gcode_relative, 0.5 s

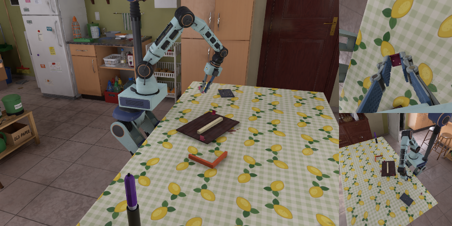R 326 269 92, -35 -1 -94, 71 64 -28, 22. Base. Camera 674 -1381 726, -31 85 -43, 94 33 -3

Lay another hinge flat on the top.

G91 G1 X30.9 Y-37.0 Z4.6 A-3.0 B-4.3 C-36.1 S0.4
